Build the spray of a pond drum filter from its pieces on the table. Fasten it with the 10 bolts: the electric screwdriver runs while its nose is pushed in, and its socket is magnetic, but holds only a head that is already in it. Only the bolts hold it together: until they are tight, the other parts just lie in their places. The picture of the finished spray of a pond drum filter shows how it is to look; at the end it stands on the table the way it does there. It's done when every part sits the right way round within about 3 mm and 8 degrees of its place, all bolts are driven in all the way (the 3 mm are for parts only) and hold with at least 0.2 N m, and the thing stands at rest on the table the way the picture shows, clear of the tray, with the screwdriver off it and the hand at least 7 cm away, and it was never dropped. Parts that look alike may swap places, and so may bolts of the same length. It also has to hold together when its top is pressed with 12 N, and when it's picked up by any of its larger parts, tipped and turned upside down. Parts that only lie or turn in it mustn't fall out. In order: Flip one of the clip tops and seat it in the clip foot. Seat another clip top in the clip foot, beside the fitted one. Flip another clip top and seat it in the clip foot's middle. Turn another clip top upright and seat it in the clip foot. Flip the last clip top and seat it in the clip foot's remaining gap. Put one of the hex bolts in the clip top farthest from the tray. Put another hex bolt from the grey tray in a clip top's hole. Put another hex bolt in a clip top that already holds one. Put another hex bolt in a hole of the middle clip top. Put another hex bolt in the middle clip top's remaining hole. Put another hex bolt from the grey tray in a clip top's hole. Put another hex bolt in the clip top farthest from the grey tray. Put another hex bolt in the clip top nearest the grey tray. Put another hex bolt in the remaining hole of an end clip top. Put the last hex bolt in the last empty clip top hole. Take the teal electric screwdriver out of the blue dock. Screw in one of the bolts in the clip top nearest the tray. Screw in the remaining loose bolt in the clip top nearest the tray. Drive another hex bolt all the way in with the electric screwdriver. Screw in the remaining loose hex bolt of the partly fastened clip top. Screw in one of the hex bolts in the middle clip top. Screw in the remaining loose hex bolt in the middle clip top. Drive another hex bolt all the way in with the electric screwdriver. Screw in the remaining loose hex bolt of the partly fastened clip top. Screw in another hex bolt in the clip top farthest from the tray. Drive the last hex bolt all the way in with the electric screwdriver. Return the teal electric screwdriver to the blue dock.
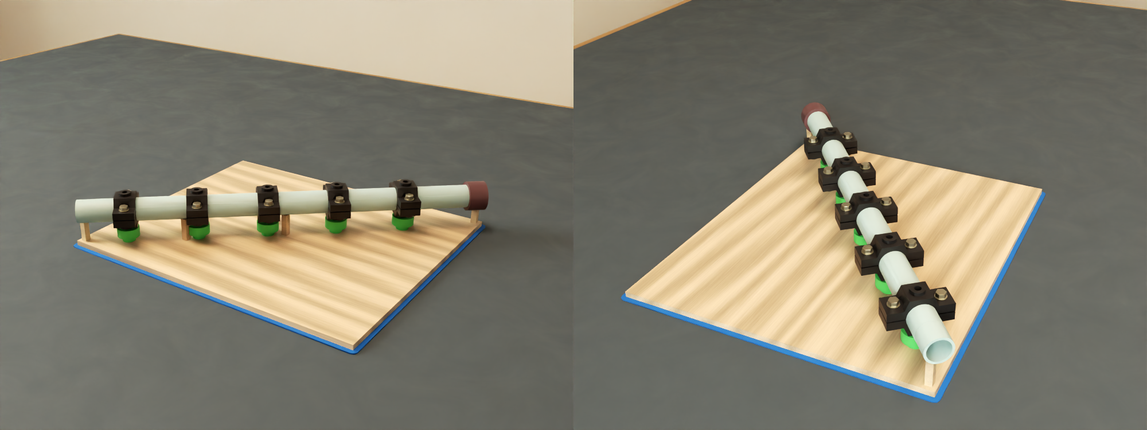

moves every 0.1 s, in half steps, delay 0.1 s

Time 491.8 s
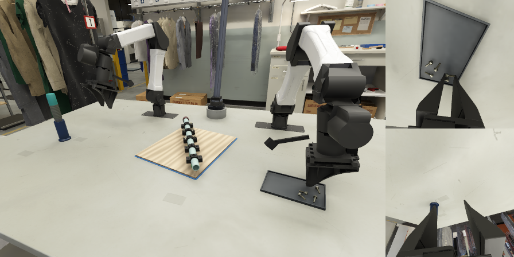C524 R403566464471589465577500436061 L572593359518598497543495590019

L475496512503578505500
L476496511502578504500
L481496507499572503500
L485496505499560503500
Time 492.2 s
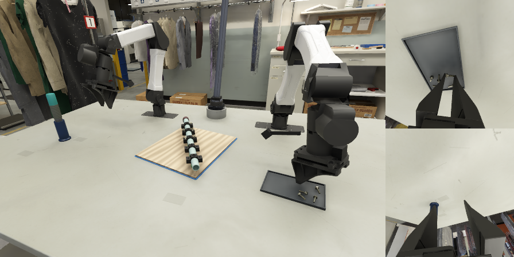C524 R403566464471589465577500436061 L567593361512599491582495557019

L488496503499550503500
L491496500498538501500
L493496499498528501500
L497502499498516501500
